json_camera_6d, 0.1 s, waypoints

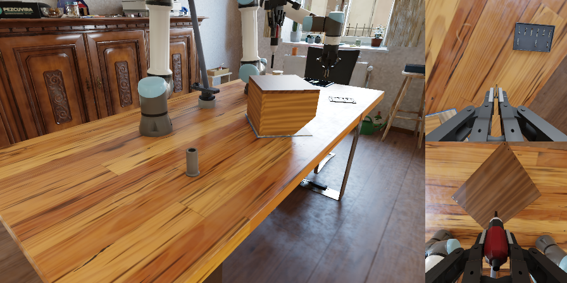R 268 -473 1168, 0 90 43, -60 34 -72, 30. L 626 -383 1497, 4 86 52, 98 6 -17, 6. Camera 489, 1 -90 -43
{"right": {"position": [0.268, -0.473, 1.168], "rotation": [0.800, 0.263, -0.539, -0.600, 0.344, -0.723], "gripper": 0.030}, "left": {"position": [0.626, -0.383, 1.497], "rotation": [0.177, -0.514, 0.840, 0.984, 0.059, -0.171], "gripper": 0.006}}

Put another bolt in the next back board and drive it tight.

{"right": {"position": [0.247, -0.469, 1.149], "rotation": [0.804, 0.264, -0.532, -0.594, 0.338, -0.730], "gripper": 0.020}, "left": {"position": [0.570, -0.397, 1.455], "rotation": [0.173, -0.365, 0.915, 0.985, 0.072, -0.157], "gripper": 0.000}}
